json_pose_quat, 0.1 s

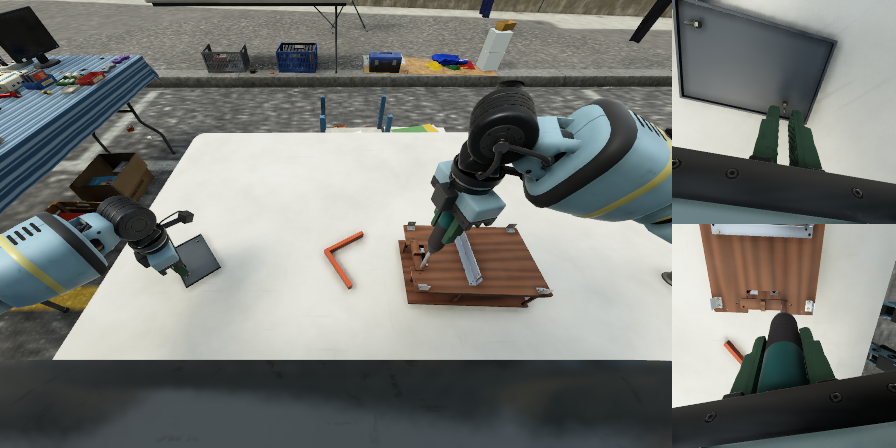R 436 -205 239, 0 -2 -100, -97 -23 0, 33. L 456 403 40, 0 0 -100, -76 -65 0, 11. Base. Camera 159 0 605, 62 0 -78, 0 -100 0
{"right": {"position": [0.436, -0.205, 0.239], "rotation": [0.005, 0.785, -0.620, 0.006], "gripper": 0.033}, "left": {"position": [0.456, 0.403, 0.040], "rotation": [0.001, -0.909, 0.418, 0.001], "gripper": 0.011}, "base": [0.000, 0.000, 0.000]}

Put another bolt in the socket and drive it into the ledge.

{"right": {"position": [0.435, -0.205, 0.242], "rotation": [0.003, 0.785, -0.620, 0.005], "gripper": 0.000}, "left": {"position": [0.455, 0.403, 0.040], "gripper": 0.012}}
